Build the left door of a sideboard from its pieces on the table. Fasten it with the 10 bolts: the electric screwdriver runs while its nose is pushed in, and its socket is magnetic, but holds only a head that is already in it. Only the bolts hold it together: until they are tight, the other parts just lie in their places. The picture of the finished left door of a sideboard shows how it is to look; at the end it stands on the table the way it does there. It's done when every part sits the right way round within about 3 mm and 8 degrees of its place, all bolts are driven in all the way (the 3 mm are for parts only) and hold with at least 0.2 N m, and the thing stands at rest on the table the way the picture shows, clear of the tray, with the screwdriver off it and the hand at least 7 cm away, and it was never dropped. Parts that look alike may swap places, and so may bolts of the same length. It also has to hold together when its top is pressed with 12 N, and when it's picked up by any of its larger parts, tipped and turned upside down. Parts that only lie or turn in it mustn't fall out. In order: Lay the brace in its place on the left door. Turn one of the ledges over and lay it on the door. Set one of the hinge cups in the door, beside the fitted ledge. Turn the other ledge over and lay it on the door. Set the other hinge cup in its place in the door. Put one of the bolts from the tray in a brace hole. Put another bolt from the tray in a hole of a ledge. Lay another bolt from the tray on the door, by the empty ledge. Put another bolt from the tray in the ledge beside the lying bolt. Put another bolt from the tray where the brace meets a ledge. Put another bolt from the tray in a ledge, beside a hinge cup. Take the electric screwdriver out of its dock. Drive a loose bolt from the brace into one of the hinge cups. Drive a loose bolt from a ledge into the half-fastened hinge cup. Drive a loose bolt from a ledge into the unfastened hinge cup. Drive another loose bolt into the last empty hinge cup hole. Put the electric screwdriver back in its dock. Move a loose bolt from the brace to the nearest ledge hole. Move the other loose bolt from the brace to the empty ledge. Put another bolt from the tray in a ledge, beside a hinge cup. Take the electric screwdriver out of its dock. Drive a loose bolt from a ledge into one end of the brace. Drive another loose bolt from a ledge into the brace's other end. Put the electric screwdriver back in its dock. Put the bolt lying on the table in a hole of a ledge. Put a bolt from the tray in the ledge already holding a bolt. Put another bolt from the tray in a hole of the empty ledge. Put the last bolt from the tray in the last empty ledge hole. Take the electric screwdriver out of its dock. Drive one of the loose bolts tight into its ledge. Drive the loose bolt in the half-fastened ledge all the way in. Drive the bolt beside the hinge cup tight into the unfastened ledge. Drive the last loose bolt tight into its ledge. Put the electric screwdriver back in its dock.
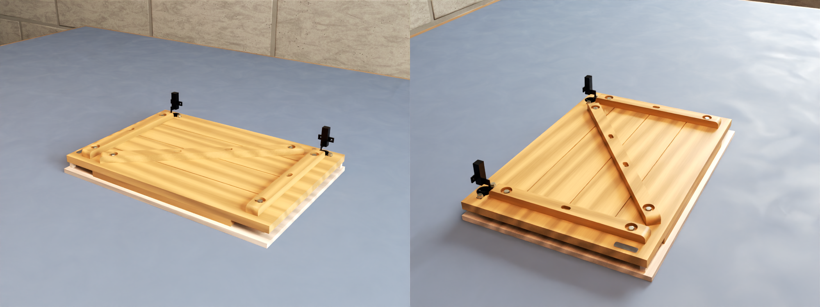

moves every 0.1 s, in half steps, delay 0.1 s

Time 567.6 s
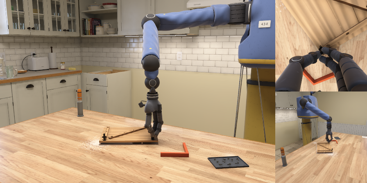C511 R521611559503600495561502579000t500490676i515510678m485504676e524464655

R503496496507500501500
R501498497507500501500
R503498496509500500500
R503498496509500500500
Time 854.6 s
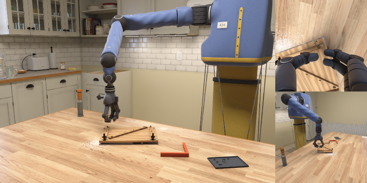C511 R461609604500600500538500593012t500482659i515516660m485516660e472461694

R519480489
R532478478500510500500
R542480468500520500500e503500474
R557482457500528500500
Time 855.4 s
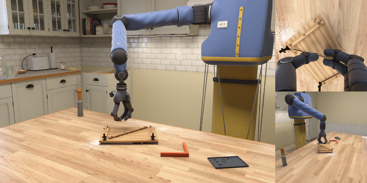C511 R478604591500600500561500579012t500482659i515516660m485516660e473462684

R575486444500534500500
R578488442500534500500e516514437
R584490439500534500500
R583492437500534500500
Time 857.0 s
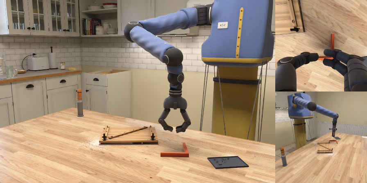C511 R547601536500600501598500482012t500482659i515516660m485516660e497478626

R581504447500534500500e555496426
R578514446500532500500
R574522442498534501500
R570528443498534501500
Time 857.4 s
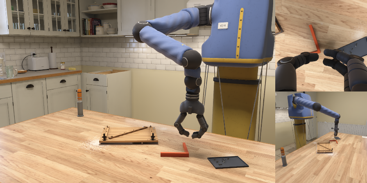C511 R564604524500600501591500458012t500482659i515516660m485516660e510479610

R571536450500534500500
R571534450498534501500e574536451
R572532447498532501500
R565530451498530501500
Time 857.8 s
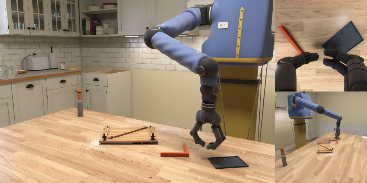C511 R579611512501600501576500435012t500482659i515516660m485516660e526487598

R560532459498528501500
R544522467498522501500
R529516477498514501500
R514506489
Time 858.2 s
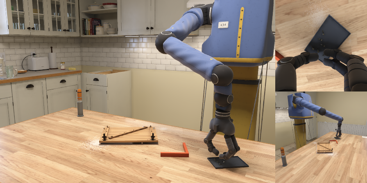C511 R591618503501600502562501422012t500482659i515516660m485516660e540494591

hold
R501498502498500501500
hold
hold
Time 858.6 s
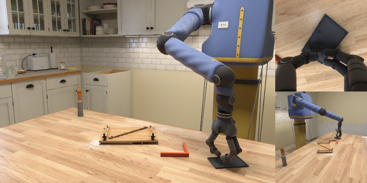C511 R592619502500600501561500421012t500482659i515516660m485516660e542495590

hold
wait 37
R510502506
R518510514
R525516519500498500500
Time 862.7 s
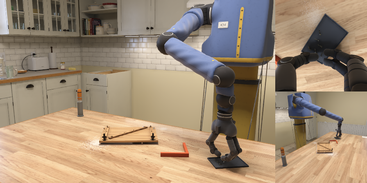C511 R592619502500600501561500421012t500482659i515516660m485516660e542495590

R528518520500496500500
R523516515
R512514507
R506508504
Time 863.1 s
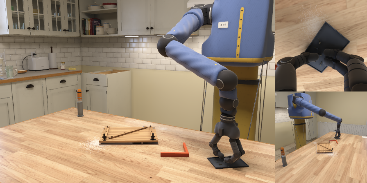C511 R597623506500600501563500422012t500482659i515516660m485516660e543498591

hold
hold
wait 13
R502500499
hold
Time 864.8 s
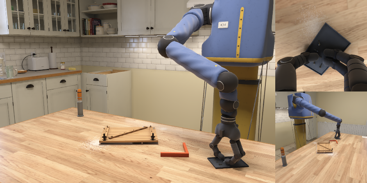C511 R598624507501600501563500422012t500482659i515516660m485516660e544499591

R503500501
R503500501
R503500501
R503500501
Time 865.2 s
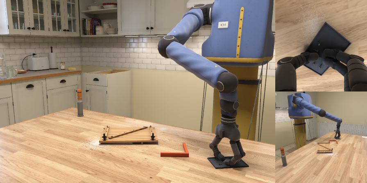C511 R598625506501600501563500422012t500482659i515516660m485516660e544499591

R503500501
R503498501
hold
hold
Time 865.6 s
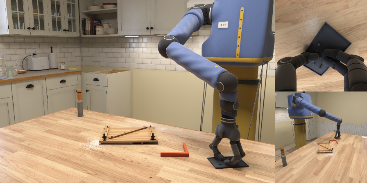C511 R598625506501600501563500422012t500482658i515516660m485516660e544500591

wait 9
Rt500500501
hold
hold
Rt500500501
hold
hold
hold
hold
Rt500505500i500494500m500495500
hold
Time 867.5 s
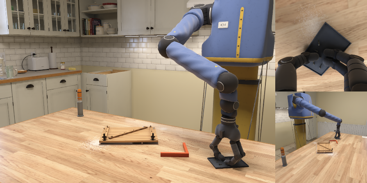C511 R598625506501600501563500422011t500482659i515516660m485516660e544500591

Rt500505500m500495500
Rt500504500i500494500m500495500
Rt500503500m500499500
R501498502t500503500
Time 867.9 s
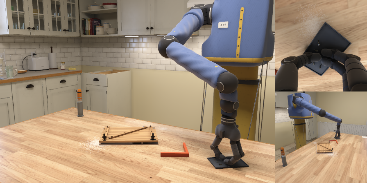C511 R598625506501600501563500422000t500489658i515509661m485511661e544500591

Rt500499500i500500499m500498499
Rt500500499i500499498m500496498
hold
Rt500502499i500498499m500496498
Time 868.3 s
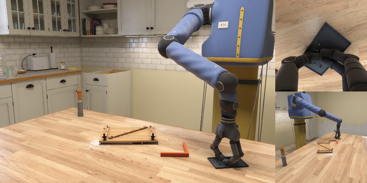C511 R597625506501600501563500422000t500490658i515507659m485509660e544500591

hold
hold
Ri500499500
hold
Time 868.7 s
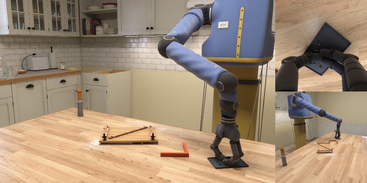C511 R597625506501600501563500422000t500490658i515506659m485509660e544500591

R503494501m500498499
R502486499t500501500
R502482499
R503482501m500498500
